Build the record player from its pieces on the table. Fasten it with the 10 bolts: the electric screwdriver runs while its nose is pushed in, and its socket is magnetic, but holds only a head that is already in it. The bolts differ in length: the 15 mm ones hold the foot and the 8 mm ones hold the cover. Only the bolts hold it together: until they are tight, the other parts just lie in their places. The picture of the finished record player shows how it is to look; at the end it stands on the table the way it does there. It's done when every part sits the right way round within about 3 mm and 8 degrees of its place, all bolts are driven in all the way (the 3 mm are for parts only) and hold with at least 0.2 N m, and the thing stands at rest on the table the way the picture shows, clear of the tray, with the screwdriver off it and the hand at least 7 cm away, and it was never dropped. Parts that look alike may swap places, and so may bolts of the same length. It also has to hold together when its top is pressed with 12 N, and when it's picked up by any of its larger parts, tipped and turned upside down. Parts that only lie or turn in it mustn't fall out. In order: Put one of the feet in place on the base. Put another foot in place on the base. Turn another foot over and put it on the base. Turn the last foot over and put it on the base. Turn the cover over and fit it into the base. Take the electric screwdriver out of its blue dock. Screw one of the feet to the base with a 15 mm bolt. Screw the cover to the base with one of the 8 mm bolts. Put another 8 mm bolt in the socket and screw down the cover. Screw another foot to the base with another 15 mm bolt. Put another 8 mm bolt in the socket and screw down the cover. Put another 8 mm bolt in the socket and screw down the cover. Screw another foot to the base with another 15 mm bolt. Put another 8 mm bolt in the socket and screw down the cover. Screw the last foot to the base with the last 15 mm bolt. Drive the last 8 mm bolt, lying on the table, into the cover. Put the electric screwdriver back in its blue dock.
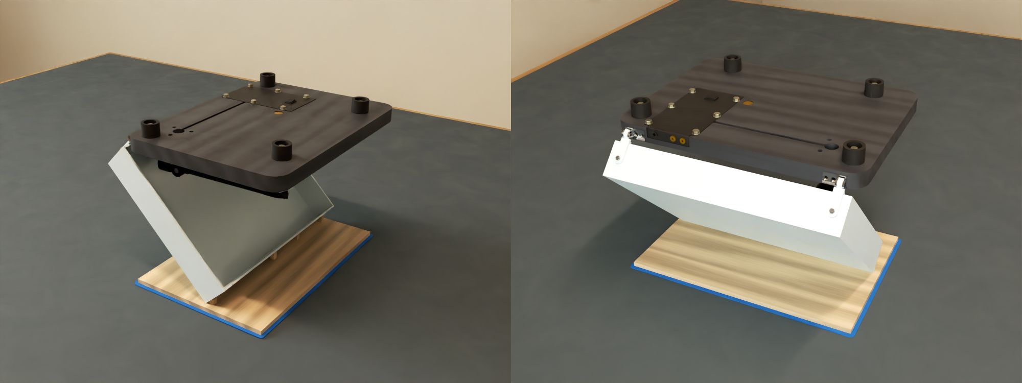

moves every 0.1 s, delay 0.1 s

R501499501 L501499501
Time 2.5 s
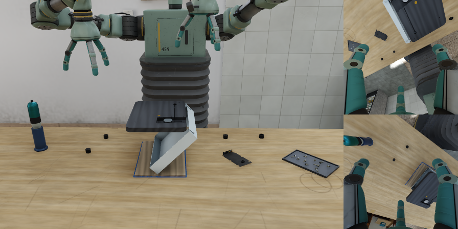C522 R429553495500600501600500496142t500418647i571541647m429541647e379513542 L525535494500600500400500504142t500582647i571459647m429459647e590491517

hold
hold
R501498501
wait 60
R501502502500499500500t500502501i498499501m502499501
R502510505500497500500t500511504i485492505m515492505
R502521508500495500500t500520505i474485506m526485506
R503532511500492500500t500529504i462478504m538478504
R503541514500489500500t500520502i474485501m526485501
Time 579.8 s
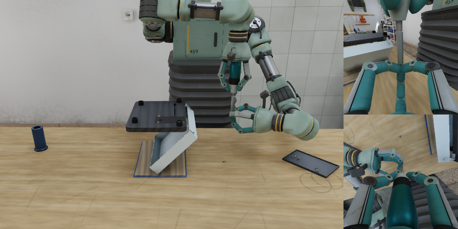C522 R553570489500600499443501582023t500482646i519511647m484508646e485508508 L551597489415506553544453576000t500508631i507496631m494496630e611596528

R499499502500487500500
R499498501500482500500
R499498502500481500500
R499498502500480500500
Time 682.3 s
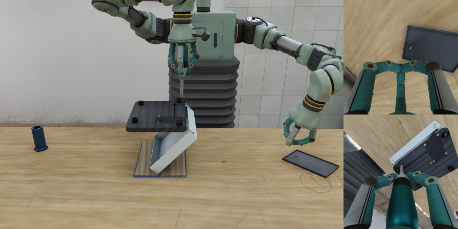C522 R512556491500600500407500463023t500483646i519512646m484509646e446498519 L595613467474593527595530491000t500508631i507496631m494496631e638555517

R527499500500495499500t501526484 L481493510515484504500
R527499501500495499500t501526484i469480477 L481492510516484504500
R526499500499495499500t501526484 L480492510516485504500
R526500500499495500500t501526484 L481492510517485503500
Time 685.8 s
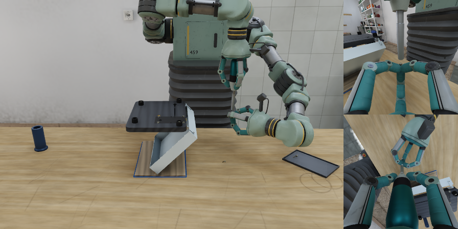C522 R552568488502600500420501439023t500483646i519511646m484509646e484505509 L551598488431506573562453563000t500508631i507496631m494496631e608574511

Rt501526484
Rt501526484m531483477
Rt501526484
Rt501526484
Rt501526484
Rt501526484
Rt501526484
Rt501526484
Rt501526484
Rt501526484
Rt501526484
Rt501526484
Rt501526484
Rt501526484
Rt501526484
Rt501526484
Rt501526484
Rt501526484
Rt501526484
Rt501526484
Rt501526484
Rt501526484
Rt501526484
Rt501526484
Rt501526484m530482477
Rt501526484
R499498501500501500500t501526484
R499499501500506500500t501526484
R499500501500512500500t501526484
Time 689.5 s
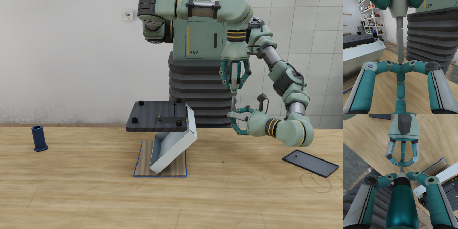C522 R552570488503600500403503477023t500483646i519511646m484509646e483507508 L551598488431506573562453563000t500508631i507496631m494496631e608574511

R499501502499515500500t501526484
R499501502499514499500t501526484
R498499502500505500500t501526484
R498498501500493500500t501526484
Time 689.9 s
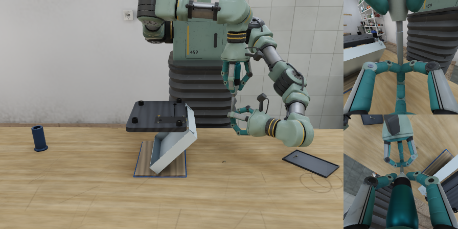C522 R552571488503600499400503494023t500483646i519511646m484509646e483508508 L551598488431506573562453563000t500508631i507496631m494496631e608574511

R498498501500484500500t501526484
R499498501500481500500t501526484
R499498502500481501500t501526484
R499498502500481501500t501526484 Lm503501499
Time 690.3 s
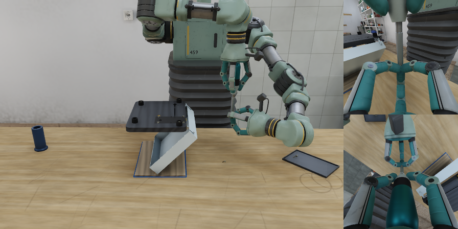C522 R552571488503600500403503478023t500483646i519511646m484509646e483507508 L551598488431506573562453563000t500508631i507496631m494496631e608574511

R499498502500481501500t501526484
R499498502500481500500t501526484
R499498501500481500500t501526484 Lt500498499
R499498501501480500500t501526484
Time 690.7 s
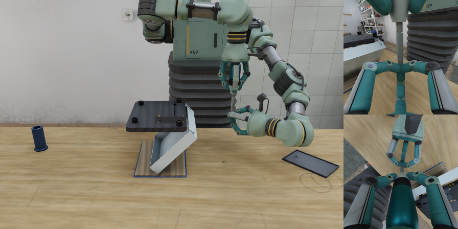C522 R552571488502600500410502456023t500483646i519511646m484509646e484506508 L551598488431506573562453563000t500508631i507496631m494496631e608574511

R500498501501480501500t501526484
R500498502500481501500t501526484
R499498502499481500500t501526484
R498498502499481500500t501526484
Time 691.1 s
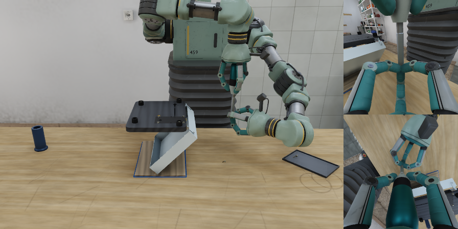C522 R552571488501600501423502436023t500483646i519511646m484509646e485506509 L551598488431506573562453563000t500508631i507496631m494496631e608574511

R498498502499481499500t501526484
R498498502499481500500t501526484
R499498501499481499500t501526484
R499498501499481500500t501526484
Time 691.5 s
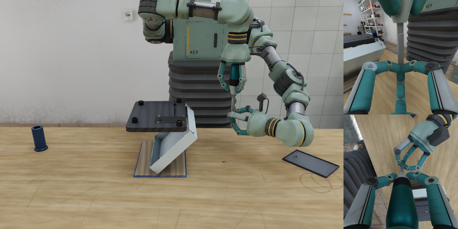C522 R552571488501600501442501419023t500483646i519511646m484509646e484505509 L551598488431506573562453563000t500508631i507496631m494496631e608574511

R499498502499482500500t501526484
R498498502499484500500t501526484
R498497502499485499500t501526484
R498497502499486499500t501526484
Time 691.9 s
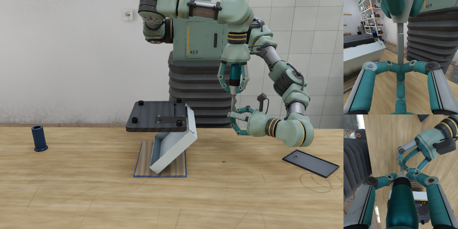C522 R551571488501600500458500409023t500483646i519511646m484509646e484504509 L551598488431506573562453563000t500508631i507496631m494496631e608574511

R498498502499486499500t501526484
R498498502498486500500t501526484
R498498502498485500500t501526484
R498498503498485500500t501526484
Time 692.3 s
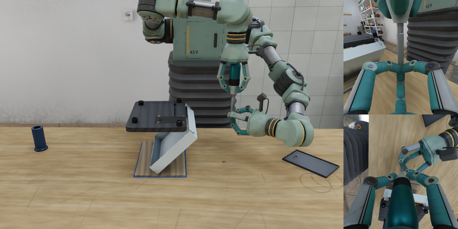C522 R551571488501600499474500403023t500483646i519511646m484509646e484504509 L551598488431506573562453563000t500508631i507496631m494496631e608574511

R497498503498485499500t501527484m531483477
R497498503498484499500t501526484
R498498502498483500500t501526484
R498498503498483500500t501526484
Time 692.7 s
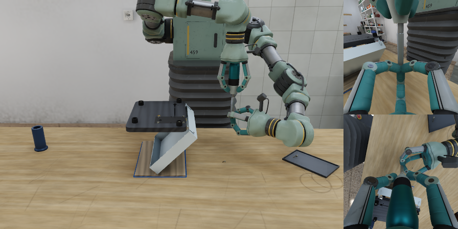C522 R551571488502600498492498400023t500483646i519511646m484509646e482503510 L551598488431506573562453563000t500508631i507496631m494496631e608574511

R498498503498483500500t501526484
R498498504498483500500t501526484
R497499504497484499500t501526484
R496499505496488498500t501526484e490505498
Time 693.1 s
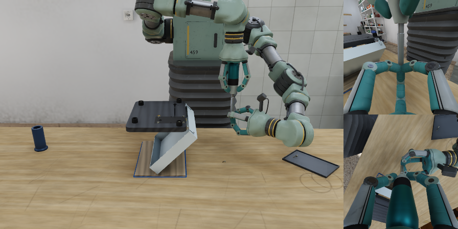C522 R550571489502600496513496401023t500483646i519511646m484509646e481502510 L551598488431506573562453563000t500508631i507496631m494496631e608574511

R496499504496496497500t501526484
R497498504498505497500t501526484
R498498503499510497500t501526484
R498498502500512497500t501526484
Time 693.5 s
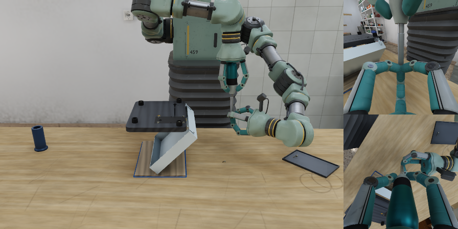C522 R550571490506600492517491402023t500483646i519511646m484509646e478504509 L551598488431506573562453563000t500508631i507496631m494496631e608574511

R499499502500509498500t501526484
Rt501526484
Rt501526484
R499498501t501526484
